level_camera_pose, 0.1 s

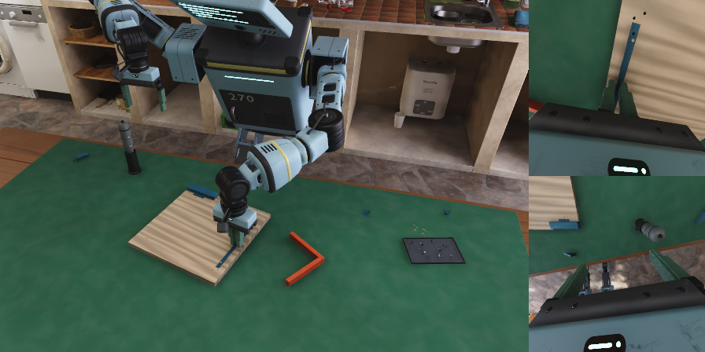R -385 612 1189, 0 100 0, -96 0 28, 110. L -89 854 821, 0 100 1, -87 -1 49, 9. Base. Camera 889, -1 60 80, 100 1 0
R404653547500600500404500528110 L478713455500600501413499549009 B500500500

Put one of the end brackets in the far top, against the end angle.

L478707455500600501413499549049
